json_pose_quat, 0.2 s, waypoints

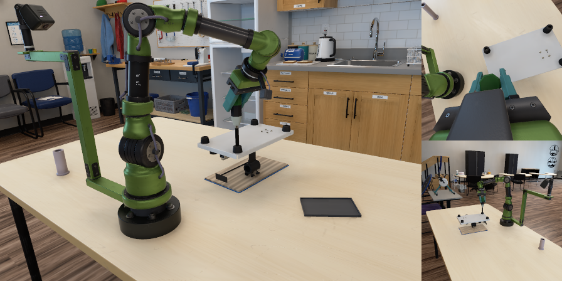R 283 -89 1043, 13 61 -78, 97 -23 -2, 36. Camera -481 -666 1258, 71 63 -32, 65 -76 -6
{"arm": {"position": [0.283, -0.089, 1.043], "rotation": [0.211, -0.743, -0.582, -0.253], "gripper": 0.036}}

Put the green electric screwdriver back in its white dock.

{"arm": {"position": [0.283, -0.089, 1.039], "rotation": [0.210, -0.743, -0.584, -0.253], "gripper": 0.026}}
